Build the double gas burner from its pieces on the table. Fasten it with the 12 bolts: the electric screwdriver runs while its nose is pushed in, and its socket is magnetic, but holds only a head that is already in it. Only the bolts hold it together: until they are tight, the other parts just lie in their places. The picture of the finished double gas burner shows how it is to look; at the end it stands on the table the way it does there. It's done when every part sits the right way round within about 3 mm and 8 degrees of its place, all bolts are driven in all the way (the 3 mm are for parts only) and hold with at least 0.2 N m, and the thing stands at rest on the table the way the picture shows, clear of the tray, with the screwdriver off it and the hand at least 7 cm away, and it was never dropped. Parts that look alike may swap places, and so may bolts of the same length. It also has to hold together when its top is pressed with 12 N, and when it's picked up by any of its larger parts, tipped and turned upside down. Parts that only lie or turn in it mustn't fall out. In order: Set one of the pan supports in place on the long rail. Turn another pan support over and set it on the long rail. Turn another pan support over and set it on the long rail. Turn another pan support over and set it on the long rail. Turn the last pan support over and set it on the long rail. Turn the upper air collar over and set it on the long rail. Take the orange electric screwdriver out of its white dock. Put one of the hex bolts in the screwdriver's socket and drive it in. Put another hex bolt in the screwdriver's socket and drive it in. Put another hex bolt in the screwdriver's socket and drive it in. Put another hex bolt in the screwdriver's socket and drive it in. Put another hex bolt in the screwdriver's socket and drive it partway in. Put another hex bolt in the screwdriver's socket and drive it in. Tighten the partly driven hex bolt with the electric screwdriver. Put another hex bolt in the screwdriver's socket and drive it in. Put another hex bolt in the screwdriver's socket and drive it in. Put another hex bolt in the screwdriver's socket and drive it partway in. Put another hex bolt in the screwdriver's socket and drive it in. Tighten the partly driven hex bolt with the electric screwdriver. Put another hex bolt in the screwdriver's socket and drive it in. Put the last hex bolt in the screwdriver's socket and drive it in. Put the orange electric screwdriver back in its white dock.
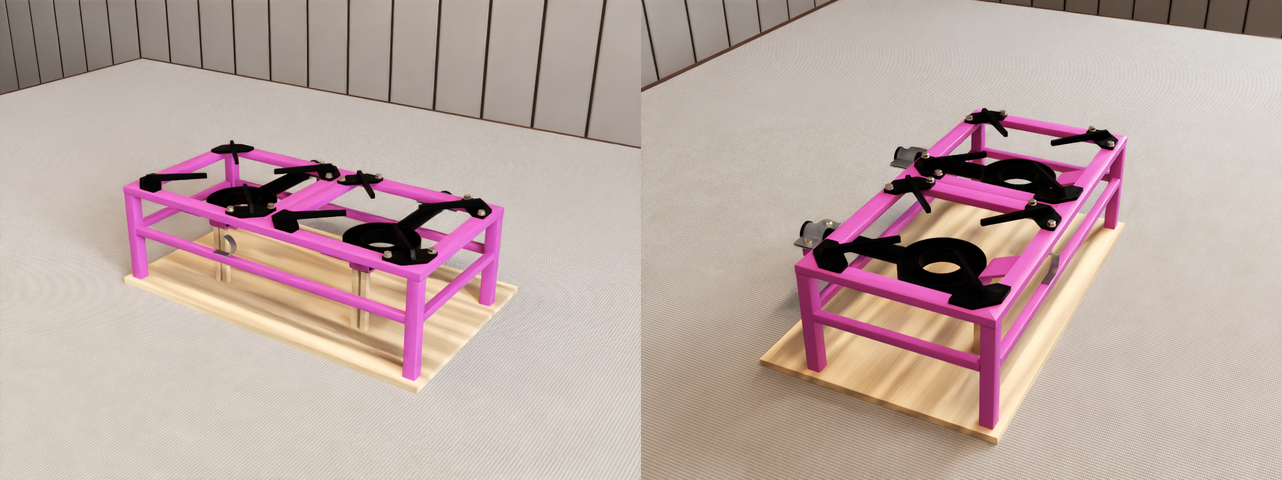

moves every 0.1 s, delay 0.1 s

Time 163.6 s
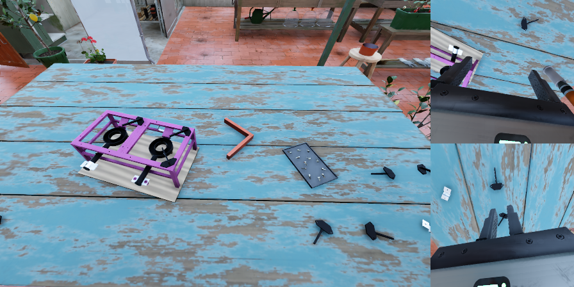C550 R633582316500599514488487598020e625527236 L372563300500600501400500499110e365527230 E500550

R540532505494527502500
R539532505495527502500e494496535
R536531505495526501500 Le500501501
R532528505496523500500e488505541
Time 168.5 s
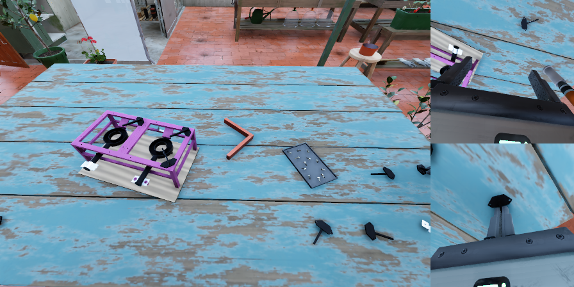C550 R660615319500600499552501585002e615537268 L372563300500600501400500499110e365528230 E500550

hold
hold
Re503510492
hold
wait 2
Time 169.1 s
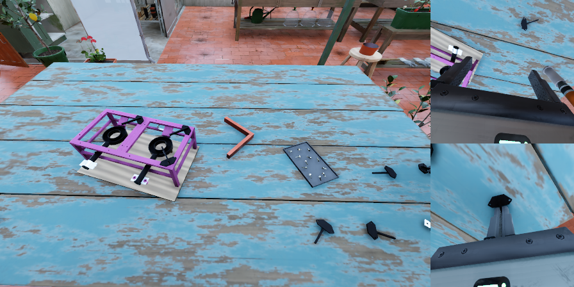C550 R665615318500600499553501585002e620539266 L377562301500600501400500500110e369528232 E500550

hold
hold
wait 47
R500497500 L505499501
R500493500 L511497502
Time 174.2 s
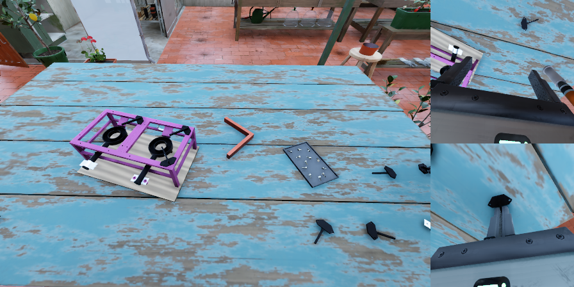C550 R660614319500600499552501585002e616538266 L372562300500600501400500499110e365527230 E500550

R496488499500499500500 L519494505
R490483498500497500500 L527492507
R482477498500494500500 L535490509
R474473499500491500500 L540489511
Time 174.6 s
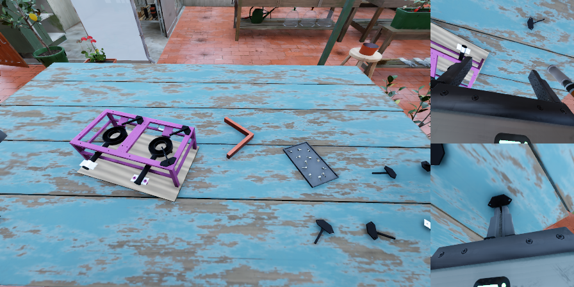C550 R663610318500600499551500586002e623535261 L385560303500600501400500500110e369527236 E500550

R467472500500489500500 L543488513
R461472500500487501500 L545488514
R457472498500486501500 L546487514
R456471497499485501500 L545487513500500499500e511482531
